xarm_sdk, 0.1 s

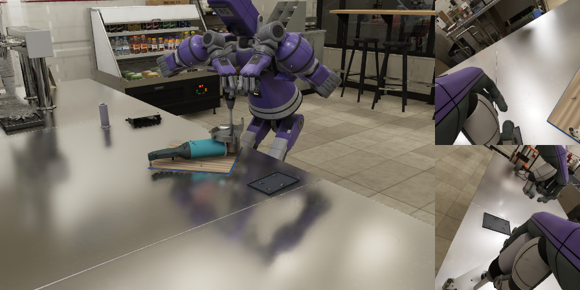R 452 165 228, 1 7 -100, 51 86 6, 29, tips 15 23 125, 24 67 125, 6 67 125, -10 43 55. L 558 325 261, 0 -1 -100, -100 0 0, 7, tips 17 -31 107, 18 -63 108, 6 -43 74, -10 -40 66. Base. Camera 1630 1075 572, -72 -60 -34, -63 77 -2
right.set_servo_cartesian([452.4, 164.9, 228.3, 176.4, -1.5, 149.3])
right.set_gripper_position(258)
right.move_thumb(15.1, 23.0, 124.5)
right.move_index(23.7, 66.8, 125.3)
right.move_middle(6.1, 67.4, 124.9)
right.move_ring(-10.0, 43.2, 55.3)
left.set_servo_cartesian([557.9, 325.4, 260.7, 179.9, -0.5, -90.1])
left.set_gripper_position(63)
left.move_thumb(17.2, -31.2, 106.6)
left.move_index(17.6, -63.3, 108.0)
left.move_middle(6.0, -43.3, 73.8)
left.move_ring(-9.9, -40.4, 66.2)
base.move(0.0, 0.0, 0.0)

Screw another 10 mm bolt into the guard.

right.set_servo_cartesian([453.6, 164.5, 222.4, 176.8, -1.5, 149.3])
right.set_gripper_position(124)
right.move_thumb(18.7, 52.8, 114.6)
right.move_index(21.7, 50.9, 120.4)
right.move_middle(5.9, 55.4, 120.9)
left.set_servo_cartesian([558.0, 325.5, 260.5, 179.9, -0.5, -90.1])
left.set_gripper_position(67)
left.move_thumb(17.2, -30.8, 107.0)
left.move_index(17.5, -62.7, 107.8)
left.move_middle(5.8, -43.7, 73.4)
left.move_ring(-9.9, -40.4, 66.3)
